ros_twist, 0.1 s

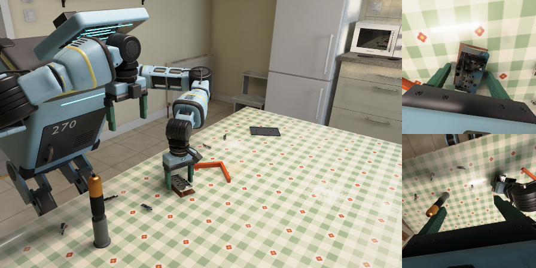R 431 -34 1068, 0 0 -100, 0 100 0, 110. L 480 141 785, 1 0 -100, -32 -95 -1, 80. Base. Camera 1111 -628 1429, -53 74 -41, 81 59 3

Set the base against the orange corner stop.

right_twist: {linear: {x: 0.000, y: 0.000, z: 0.000}, angular: {x: 0.00, y: 0.00, z: 0.00}}
right_gripper: {position: 0.110}
left_twist: {linear: {x: 0.000, y: 0.000, z: 0.000}, angular: {x: 0.00, y: 0.00, z: 0.00}}
left_gripper: {position: 0.040}
cmd_vel: {linear: {x: 0.000, y: 0.000}, angular: {z: 0.00}}
